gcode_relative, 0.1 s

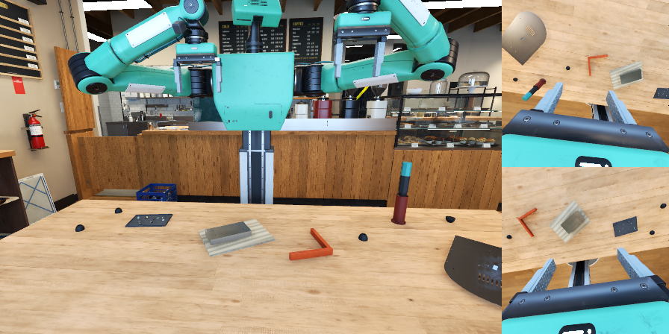R 400 -141 485, 0 0 -100, 0 -100 0, 110. L 510 281 509, 0 0 -100, -1 -100 0, 78. Base. Camera 1146 82 431, -97 -9 -24, -9 100 -1

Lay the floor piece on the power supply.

T1 G91 G1 X0.1 Y-4.1 Z-3.5
T2 G91 G1 X0.1 Y10.0 Z-10.7 A0.0 B0.1 C-1.0 S47.6
